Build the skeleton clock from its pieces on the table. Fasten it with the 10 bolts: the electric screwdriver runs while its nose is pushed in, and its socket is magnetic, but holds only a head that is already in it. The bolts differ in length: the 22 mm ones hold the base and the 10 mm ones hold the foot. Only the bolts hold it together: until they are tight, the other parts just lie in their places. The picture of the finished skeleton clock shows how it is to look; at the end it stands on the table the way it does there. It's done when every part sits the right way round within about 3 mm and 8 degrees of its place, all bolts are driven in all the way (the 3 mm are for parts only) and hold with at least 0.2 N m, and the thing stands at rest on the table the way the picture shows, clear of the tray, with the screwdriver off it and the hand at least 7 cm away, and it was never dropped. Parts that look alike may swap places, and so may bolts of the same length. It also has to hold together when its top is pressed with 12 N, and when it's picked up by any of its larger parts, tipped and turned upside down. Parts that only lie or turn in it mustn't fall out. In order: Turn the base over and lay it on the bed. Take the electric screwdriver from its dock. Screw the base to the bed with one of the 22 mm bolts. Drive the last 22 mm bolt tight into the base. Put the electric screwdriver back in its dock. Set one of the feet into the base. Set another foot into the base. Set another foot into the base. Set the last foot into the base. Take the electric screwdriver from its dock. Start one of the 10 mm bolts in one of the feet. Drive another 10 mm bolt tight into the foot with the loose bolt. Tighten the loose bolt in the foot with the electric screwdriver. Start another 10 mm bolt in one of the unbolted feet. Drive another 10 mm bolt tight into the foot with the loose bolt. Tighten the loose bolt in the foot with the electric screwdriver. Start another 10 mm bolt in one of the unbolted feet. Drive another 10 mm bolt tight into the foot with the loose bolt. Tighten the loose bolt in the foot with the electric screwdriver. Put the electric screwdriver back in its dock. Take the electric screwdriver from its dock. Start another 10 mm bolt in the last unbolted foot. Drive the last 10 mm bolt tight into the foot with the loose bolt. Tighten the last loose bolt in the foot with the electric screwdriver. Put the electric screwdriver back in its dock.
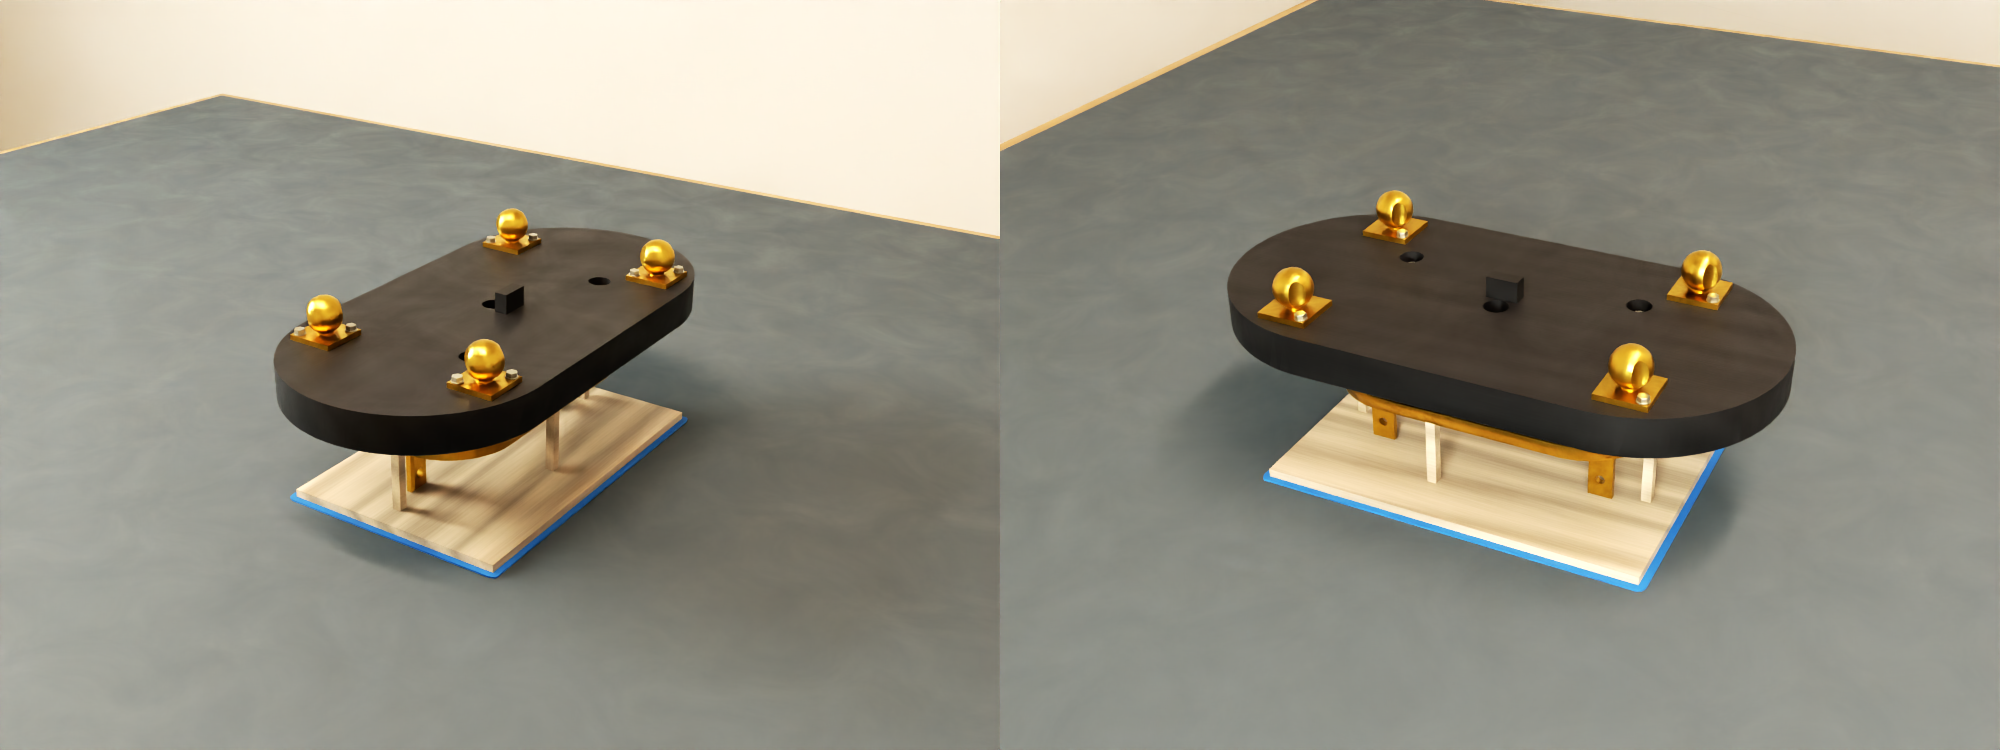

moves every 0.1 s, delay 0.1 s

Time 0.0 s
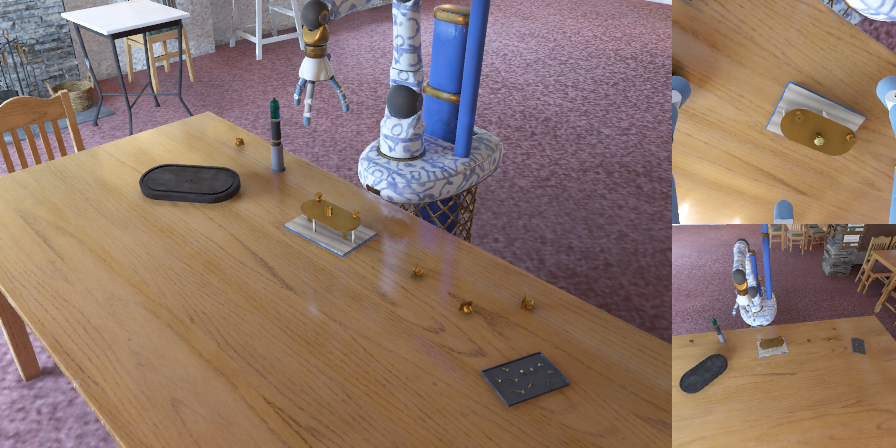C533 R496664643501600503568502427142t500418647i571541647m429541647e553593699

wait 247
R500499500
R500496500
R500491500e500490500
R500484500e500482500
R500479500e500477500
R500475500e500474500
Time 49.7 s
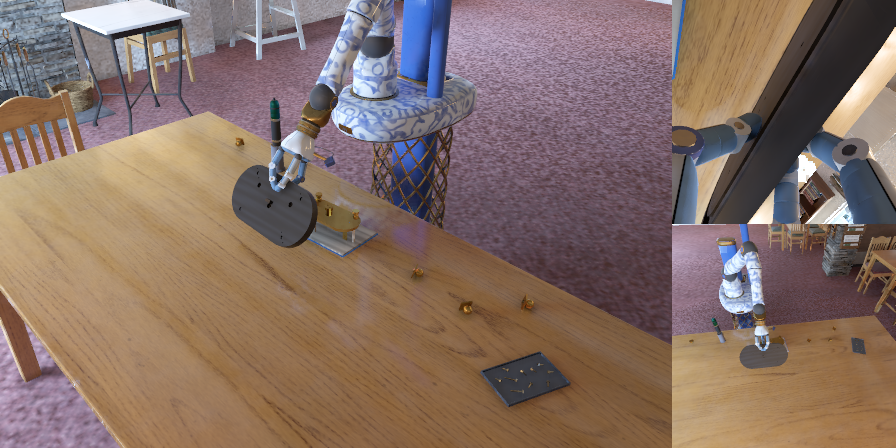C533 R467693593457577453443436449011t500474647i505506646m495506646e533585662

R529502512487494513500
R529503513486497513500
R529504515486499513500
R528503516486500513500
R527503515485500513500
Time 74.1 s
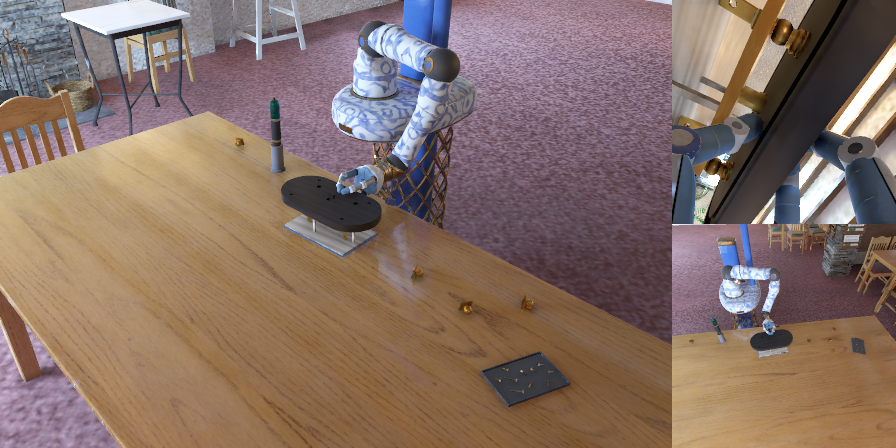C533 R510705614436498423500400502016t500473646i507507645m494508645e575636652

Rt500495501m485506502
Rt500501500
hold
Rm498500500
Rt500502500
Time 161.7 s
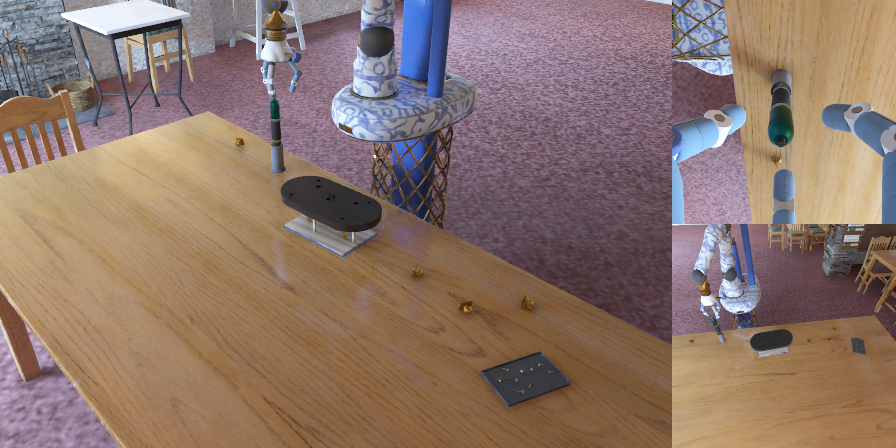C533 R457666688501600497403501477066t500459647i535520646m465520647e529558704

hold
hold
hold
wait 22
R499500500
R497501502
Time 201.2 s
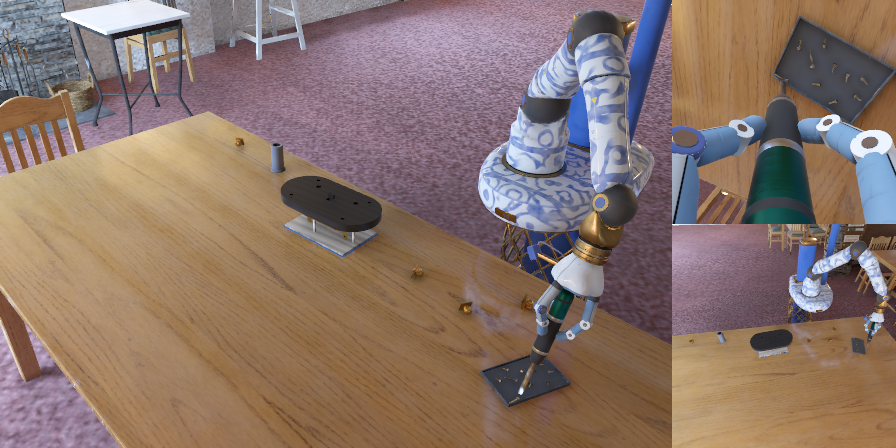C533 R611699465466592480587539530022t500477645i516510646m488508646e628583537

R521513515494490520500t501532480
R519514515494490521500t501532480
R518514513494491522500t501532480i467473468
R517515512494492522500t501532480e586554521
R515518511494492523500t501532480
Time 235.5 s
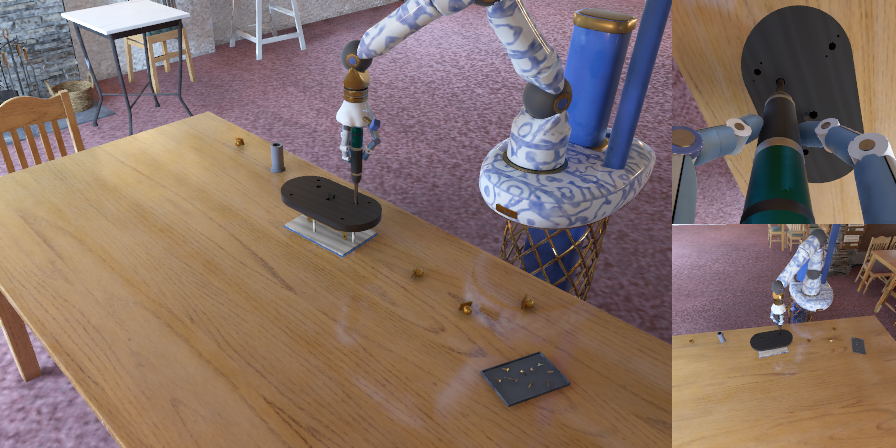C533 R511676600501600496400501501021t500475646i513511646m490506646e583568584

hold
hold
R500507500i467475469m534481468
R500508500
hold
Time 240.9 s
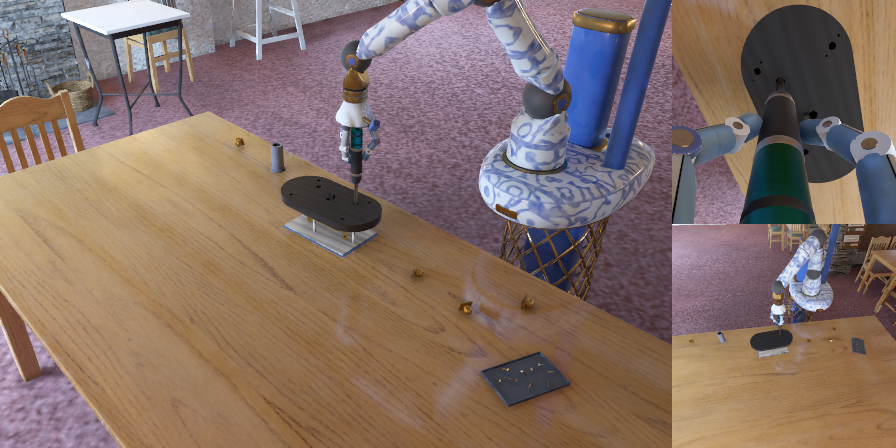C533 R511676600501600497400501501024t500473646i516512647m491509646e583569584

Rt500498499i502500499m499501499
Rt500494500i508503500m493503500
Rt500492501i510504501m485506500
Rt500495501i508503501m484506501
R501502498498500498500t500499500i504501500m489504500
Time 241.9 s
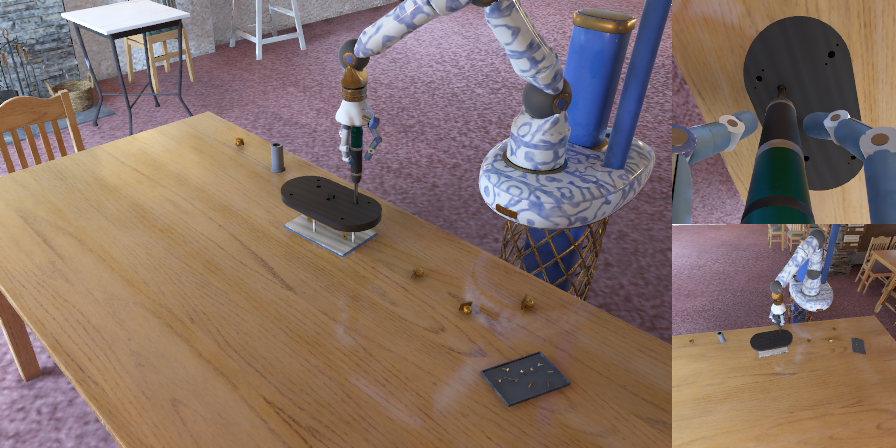C533 R511676599504600493400504500038t500470646i522513647m479513646e582569585

Rt500505500i496498500
Rt500505500i496498500m505497500
Rt500505500i496498500m505497500
Rt500499500i496497500m505497500
Rt500507497i491495496m509495495
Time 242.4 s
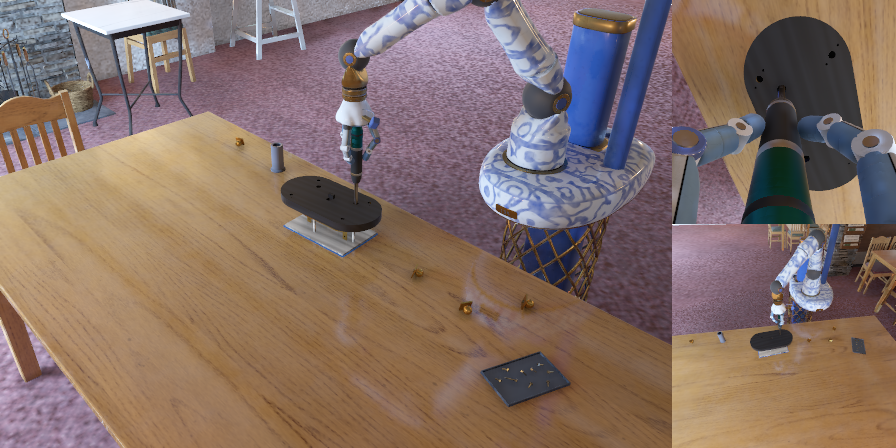C533 R511676599504600493400504500027t500475647i518510647m484510648e582569585

Rt500520491i477487485m523486484
Rt500531483i466481472m534480471
Rt500532482i464479469m536479468
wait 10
Rm535478469
hold
R501500500
R501497500e501501497
R500495500
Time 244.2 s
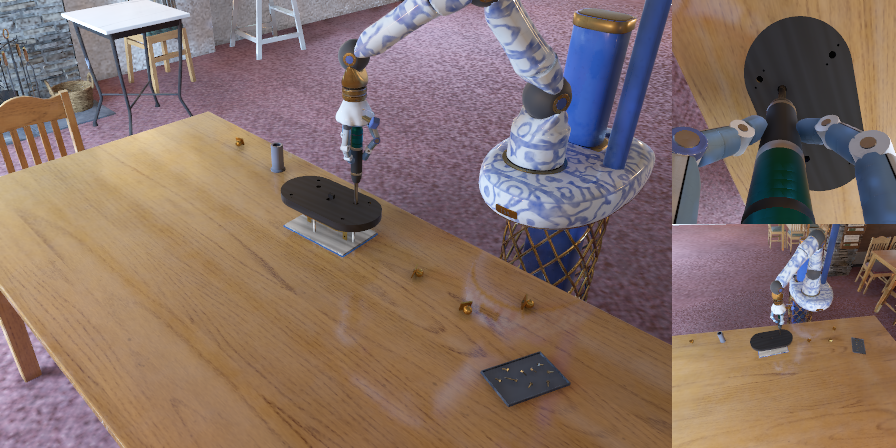C533 R511676599504600493400504500023t500477646i515510646m486509646e582569585

R500491500t500530482i465478470
R501485501
R501483501
R500485500i466478470
R499489499
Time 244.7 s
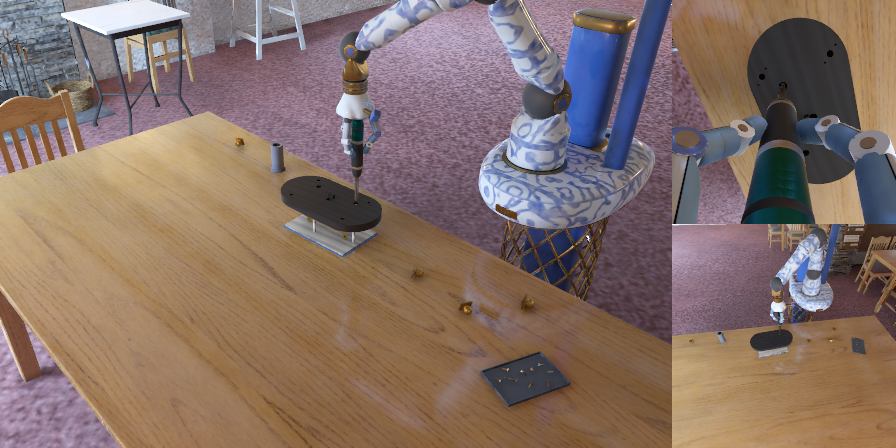C533 R512671599504600493400504500023t500477646i515510646m486509646e585567585

R500494499
hold
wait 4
Ri466477470
hold
hold
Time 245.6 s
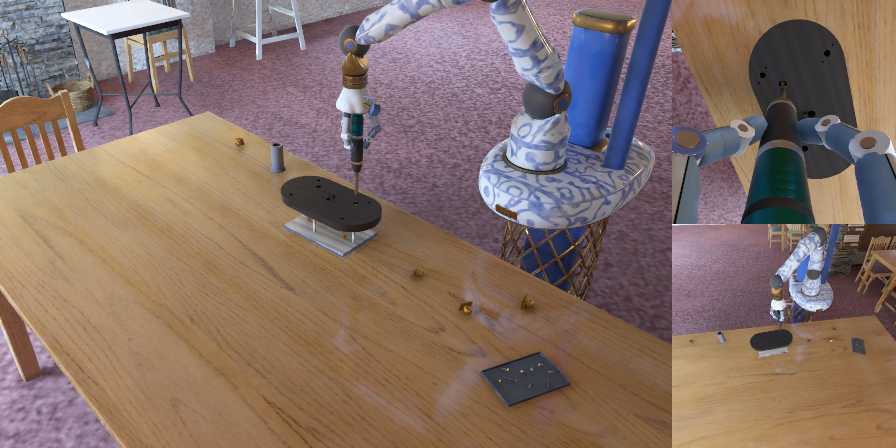C533 R512668599504600493400504500023t500477646i515510646m486509646e586567585

hold
hold
hold
hold
hold
hold
hold
hold
hold
Rm534478469
hold
Ri466477469
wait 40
Ri466476469
hold
hold
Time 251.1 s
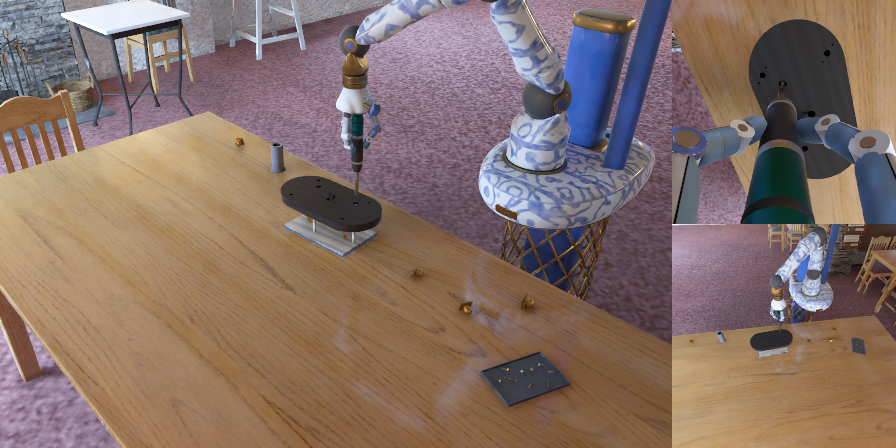C533 R512668599504600493400504500023t500477646i516509646m486509646e586567585

hold
Ri466477469
hold
hold
hold
hold
hold
hold
hold
Rm534477470
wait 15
R501497498500498500500m533478470
R504496494500495500500
R510496485500491500500
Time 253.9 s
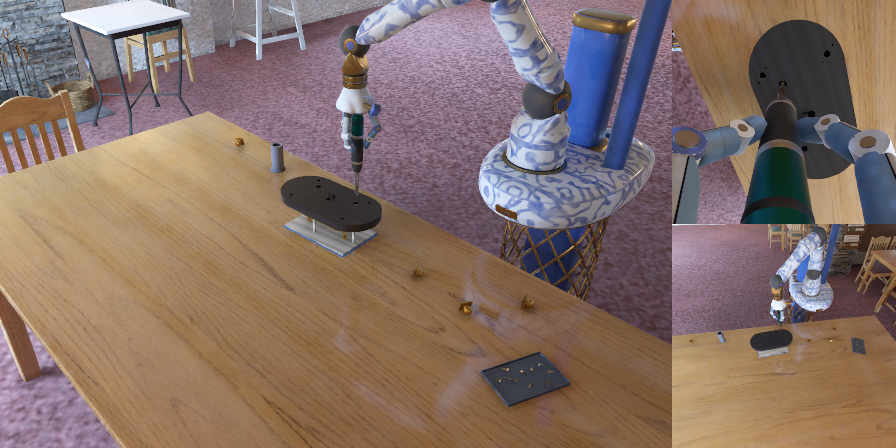C533 R512668598504600493400504499023t500477646i516509646m486508646e586566585

R515498476500485501500
R521502467500479501500
R525505462500476501500
R526506459500474501500
R527506458500473501500
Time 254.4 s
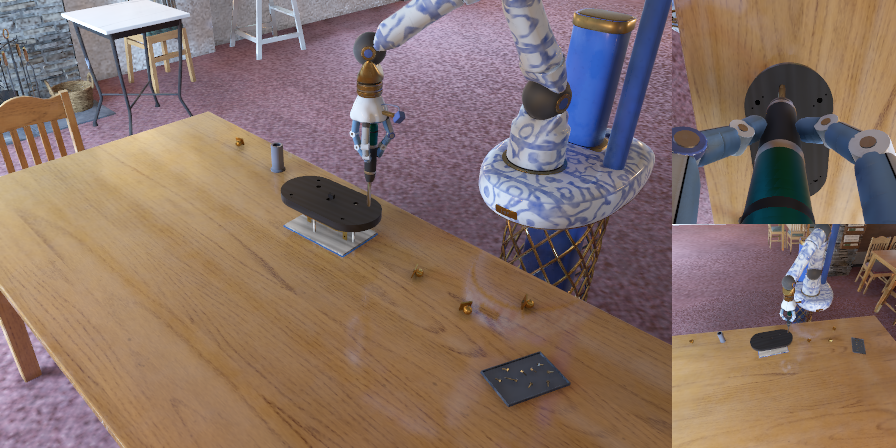C533 R521669582504600495405502468023t500477646i516509646m486508646e594562583

R527505459500473501500
R527506459500473500500
R526506459500473500500
R525507460500473500500
R526507460500474500500
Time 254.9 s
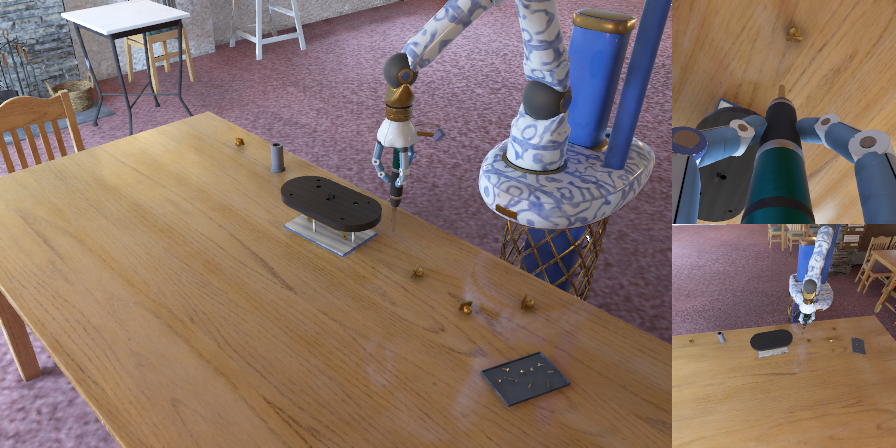C533 R538673556504600498435501424022t500477646i516509646m486508646e602560580

R526507460500474501500
R526506461500473500500
R526507461500473500500
R526508460500473500500
R526508459500473500500
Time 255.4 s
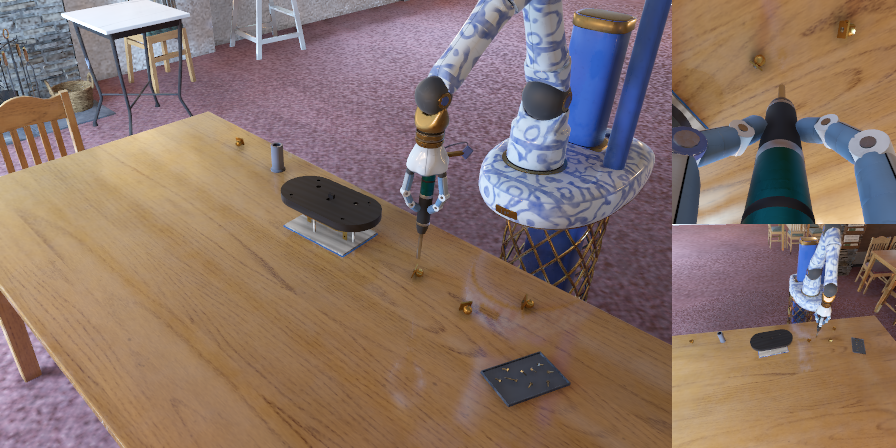C533 R555677533504600501481502402022t500477646i516509646m486508646e605560574

R526507460500473500500
R526507461500474500500
R525508461500474500500
R525509461500473500500i466476469e503511477
R525509461501473500500
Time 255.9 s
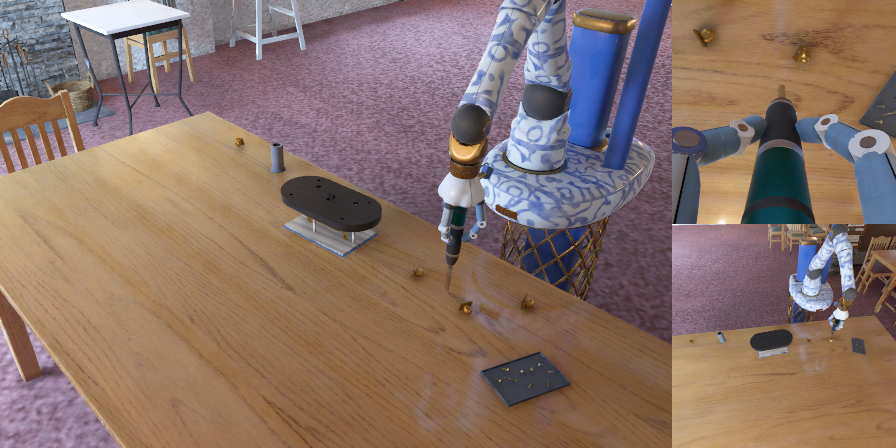C533 R572682511502600504532503405022t500477646i516509646m486508646e605564564

R525508461501473500500
R525508460500474499500
R525508460500474499500
R525507460500473500500
R525507460500473500500
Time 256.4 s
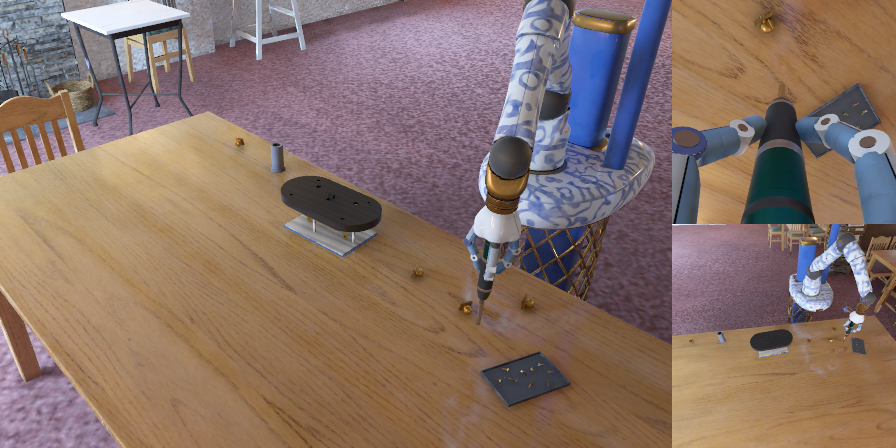C533 R588688491500600507575504434022t500477646i516509646m486508646e606573550

R524507461500474499500m533479471
R523507462500475499500
R520507468500479500500
R516506476500484500500
R509505485500490500500
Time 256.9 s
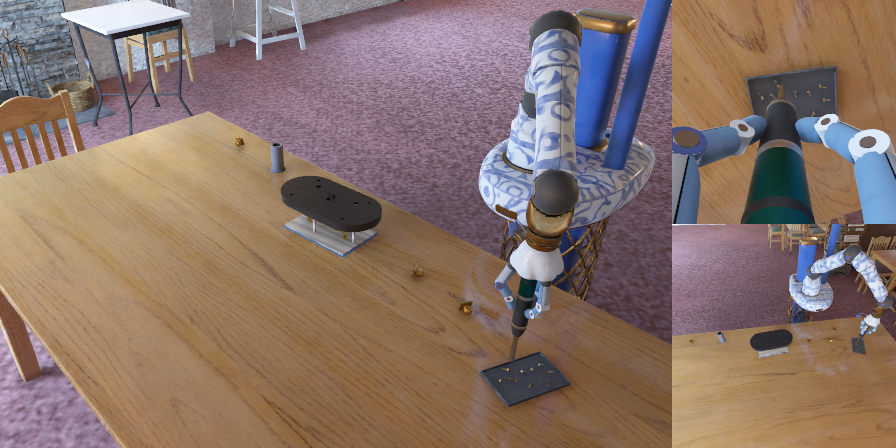C533 R601693472497600508597504477022t500477646i516509646m486508646e607585538

R505504492500495500500
hold
R500500501499500500500
R499499501
hold
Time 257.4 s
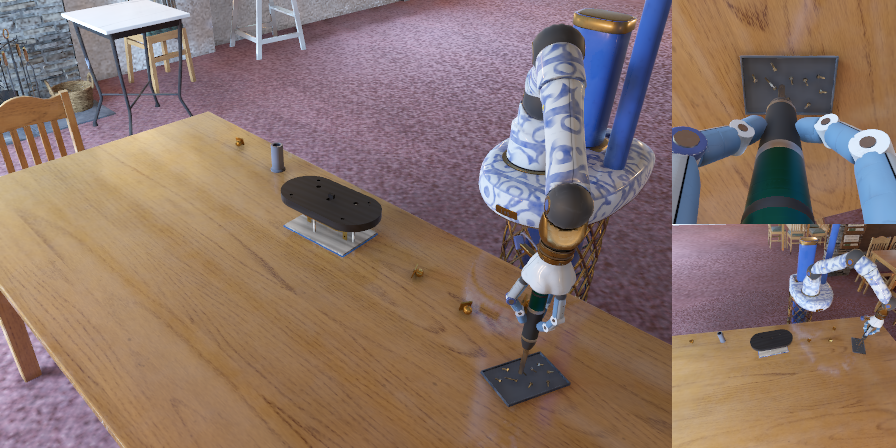C533 R604695468497600508599504487022t500477646i516509646m486508646e608589534

hold
hold
hold
Rt500531481
hold
hold
Rt500531482
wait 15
Ri466476468
hold
hold
R498499498
R496501496
R496502495
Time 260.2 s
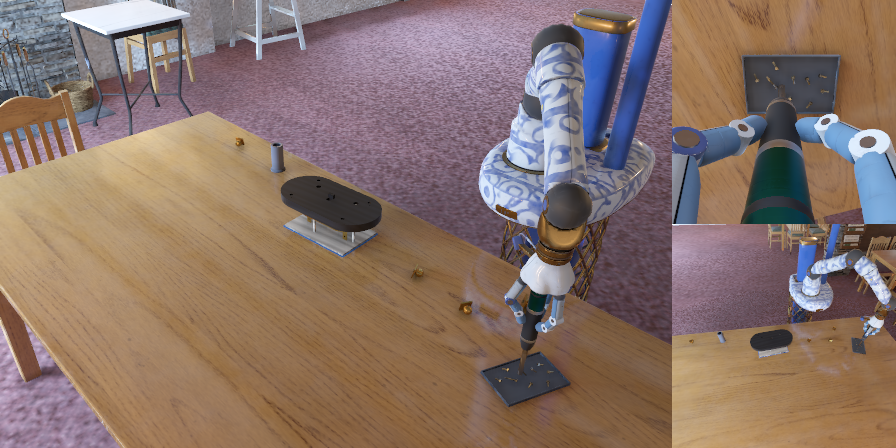C533 R603695468497600508599504487022t500477646i516509646m486508646e607589534

R496502495
R498502497
R499502499
R500502500m533480472
R500501501
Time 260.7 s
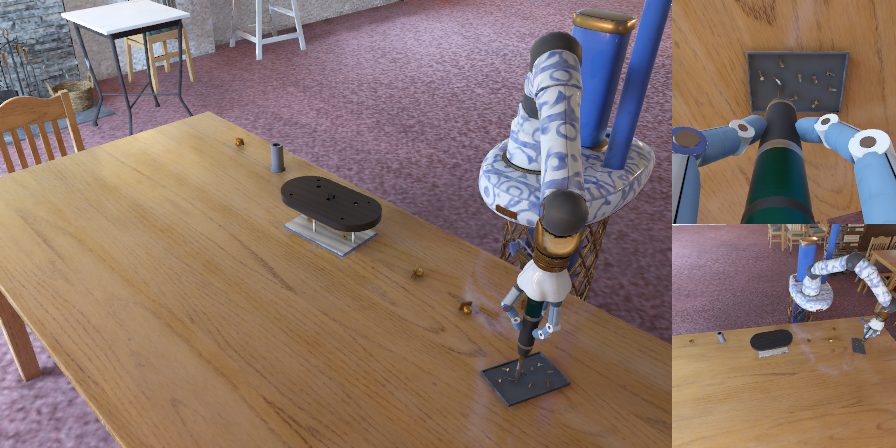C533 R602697466497600508599504487022t500477646i516509646m486508646e607592533

R500500501
R500500500t501531481m533479472
hold
hold
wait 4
R500500500500498500500
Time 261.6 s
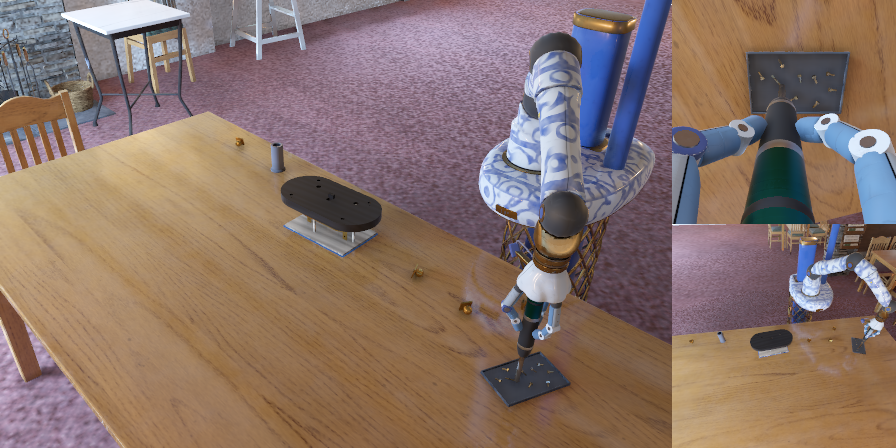C533 R602697466497600508599504487022t500477646i516509646m486508646e607592532

R499500499500495500500
R499500497500489500500
R500500495500482499500
R500500493500476499500
R499499492499473500500
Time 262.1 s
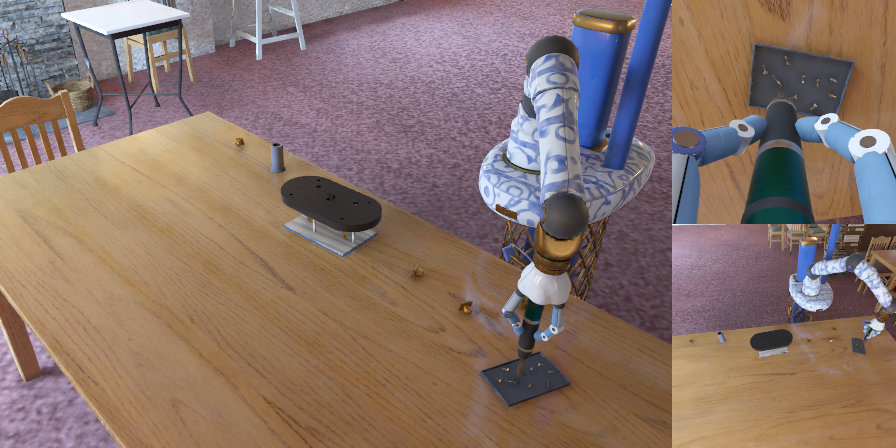C533 R602697465496600507600503509022t500477646i516509646m486508646e605593532

R500499492499472500500
R500499491499472500500i465477468
R500499491500473500500
R500499492500474500500
R500499494499477500500
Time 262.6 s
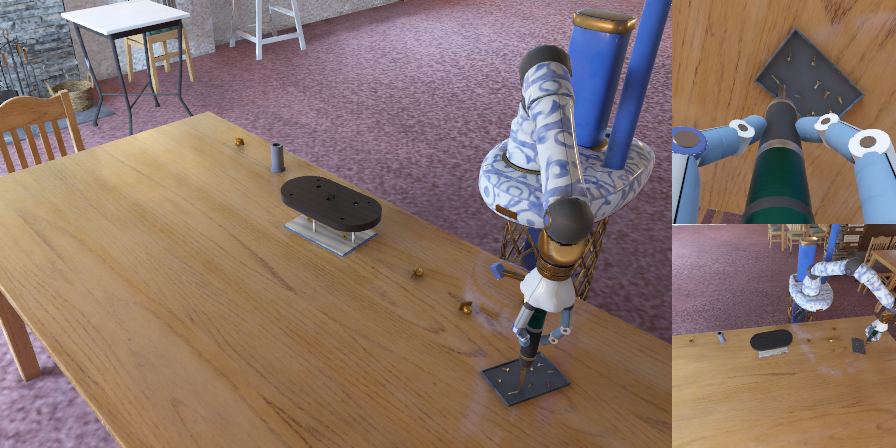C533 R600697463493600504581503558022t500477646i516509646m486508646e603597531

R500499496499484500500
R500499497500491500500
R500499499500496500500
hold
R500499500
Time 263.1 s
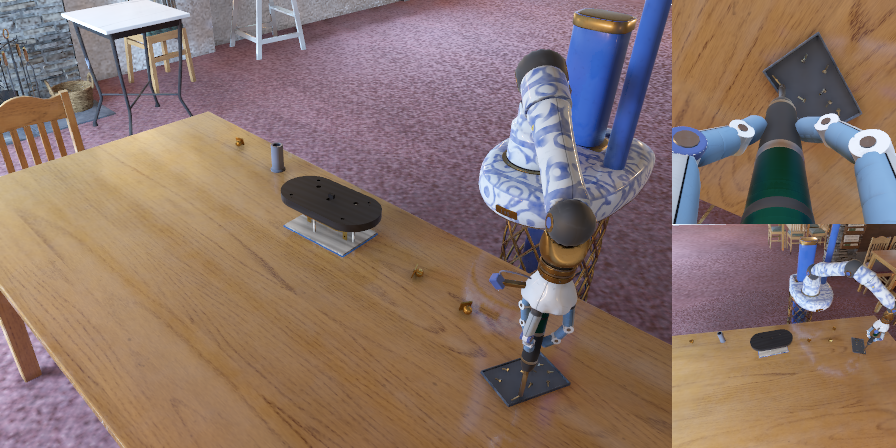C533 R599697462493600502566503575022t500477646i516509646m486508646e601599530

hold
hold
Rt501531482
Rt501531482
Rm532479473
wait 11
Rt501531481
Rt501531481
Rt501531481
Rt501531482
Rt501531481
Rt501531481
Rt501531481
Rt501531481
Rt501531481
Rt501531481
R500499500500499500500t501531481
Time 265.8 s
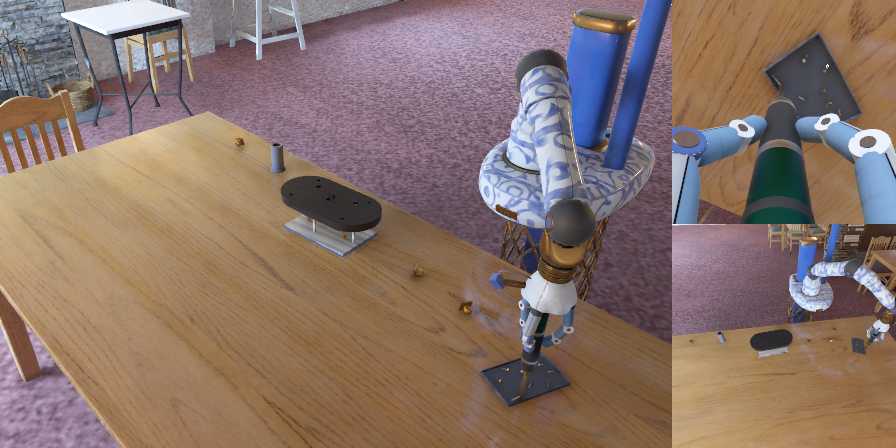C533 R599697462493600502567503574022t500477646i516509646m486508646e601599530

R499500499500497500500t501531481
R499500497499496500500t501531481m532480473
R499499497499495500500t501531481
R498499497500496500500t501531481
R497500497500498500500t501531481i465477467
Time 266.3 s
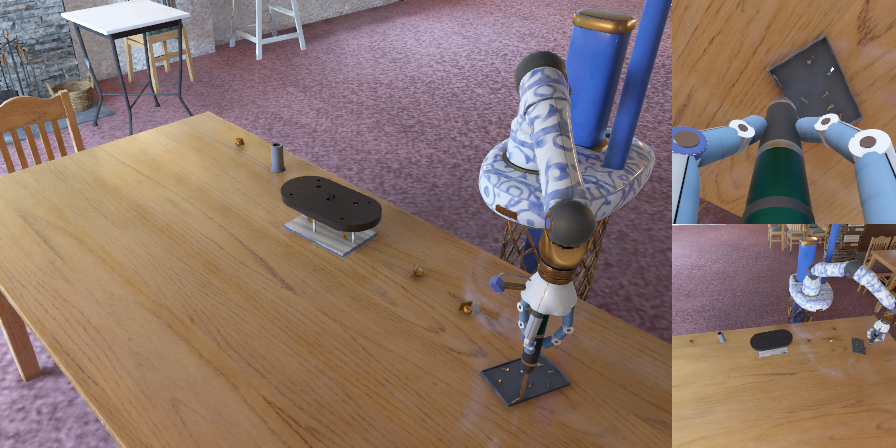C533 R598697461493600501562504579022t500477646i516509646m486508646e601600530

R496499497t501531481
R496499497t501531481i465477468
R497499498t501531481i465477467
R498499499t501531481i465477468
Rt501531481
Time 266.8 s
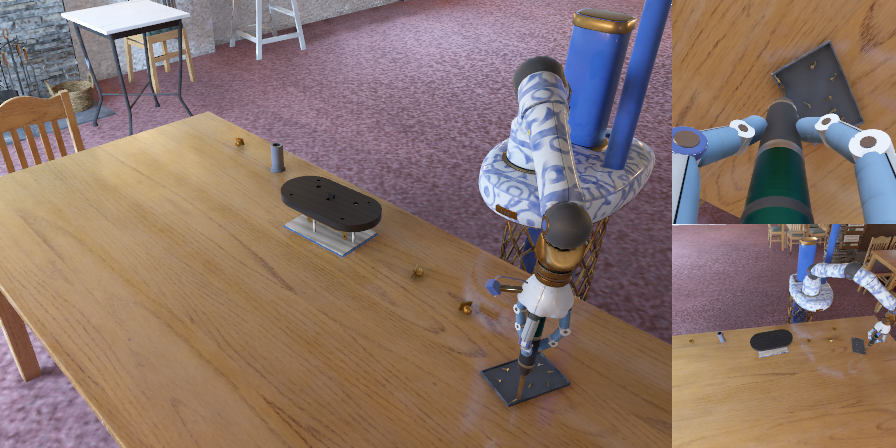C533 R596697460493600502561503579022t500477646i516509646m486508646e600602529

Rt501531481
Rt501531481
Rt501531481
Rt501531481
Rt501531481
Rt501531481m531479474
Rt501531481i465477467
Rt501531481
Rt501531481
Rt501531481i465476467
Rt501531481
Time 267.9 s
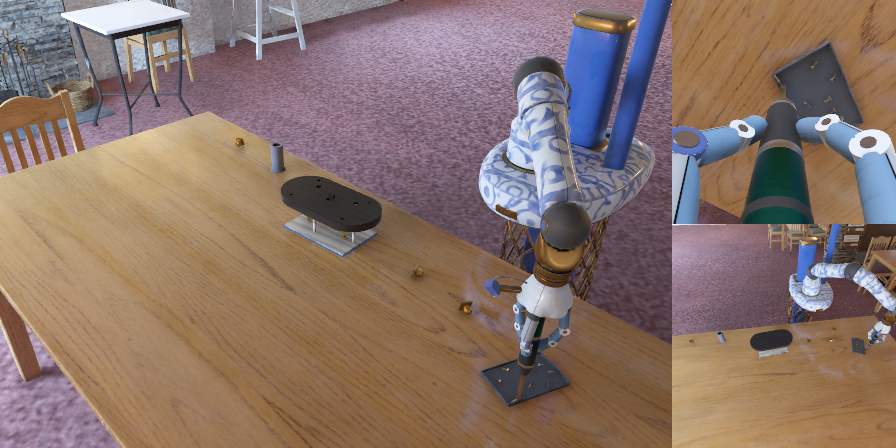C533 R596697460493600502561503579022t500477646i516509646m486508646e600602529

Rt501531481
Rt501531481
Rt501531481
Rt501531481
Rt501531481
Rt501531481
Rt501531481
Rt501531481
Rt501531481
Rt501531481
Rt501531481
Rt501531481
Rt501531481
Rt501531481m531480474
Rt501531481
Rt501531480
R500499500499499501500t501531480
R501499501499496501500t501531481
R501499501499491501500t501531481i465476468
R500499501499487501500t501530482i465476467
